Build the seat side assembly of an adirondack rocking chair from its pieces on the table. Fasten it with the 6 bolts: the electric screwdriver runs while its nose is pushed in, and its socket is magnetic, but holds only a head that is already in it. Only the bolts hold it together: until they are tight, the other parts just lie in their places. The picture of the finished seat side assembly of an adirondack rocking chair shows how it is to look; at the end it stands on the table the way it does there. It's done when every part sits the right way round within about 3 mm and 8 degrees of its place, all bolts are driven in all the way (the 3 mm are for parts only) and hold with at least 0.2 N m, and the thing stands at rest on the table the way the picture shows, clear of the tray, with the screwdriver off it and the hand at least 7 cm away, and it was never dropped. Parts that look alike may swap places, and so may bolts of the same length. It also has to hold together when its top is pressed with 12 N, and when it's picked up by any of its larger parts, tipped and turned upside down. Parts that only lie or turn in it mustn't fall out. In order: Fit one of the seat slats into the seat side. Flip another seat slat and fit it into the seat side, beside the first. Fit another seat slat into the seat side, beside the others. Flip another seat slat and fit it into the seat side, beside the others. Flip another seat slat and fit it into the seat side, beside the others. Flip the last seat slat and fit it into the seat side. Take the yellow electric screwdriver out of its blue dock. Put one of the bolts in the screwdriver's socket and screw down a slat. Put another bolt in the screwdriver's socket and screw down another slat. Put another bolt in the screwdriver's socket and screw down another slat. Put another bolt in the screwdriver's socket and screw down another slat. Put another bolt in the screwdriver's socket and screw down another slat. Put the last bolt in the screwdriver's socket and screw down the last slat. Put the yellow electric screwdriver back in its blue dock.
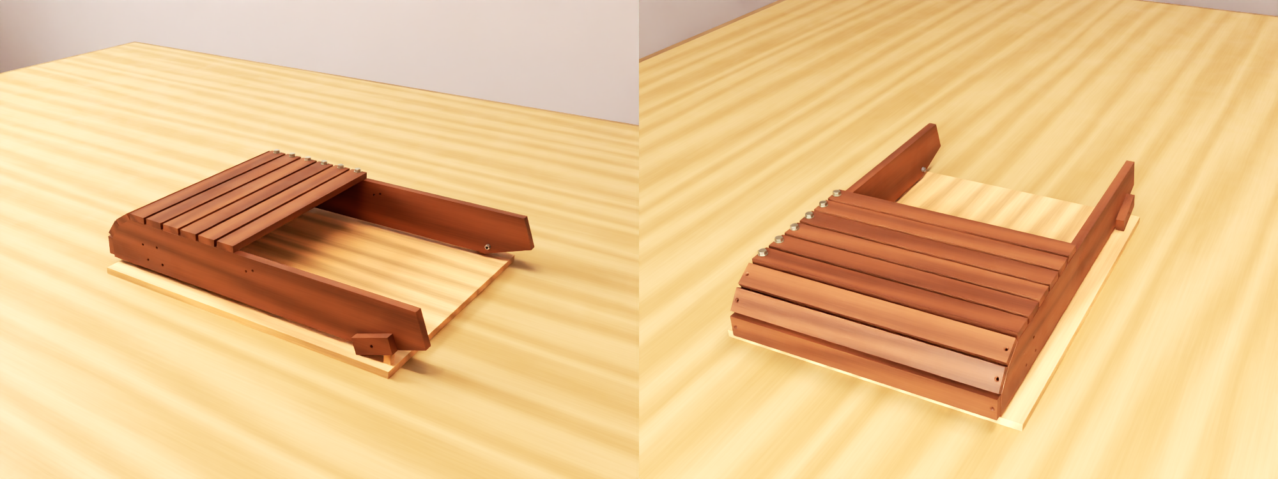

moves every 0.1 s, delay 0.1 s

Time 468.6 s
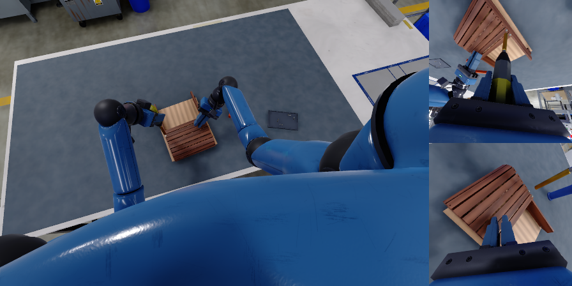C568 R481701354443574465418445518010e538641300 L448662345525585547412500548038e444648248

hold
hold
hold
hold
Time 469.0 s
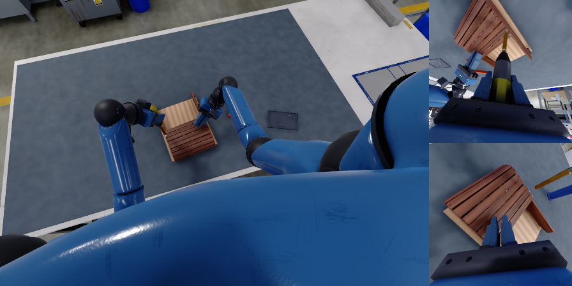C568 R481701354443574465418445518010e538641300 L448662345525585547412500548038e444648248

hold
hold
hold
hold
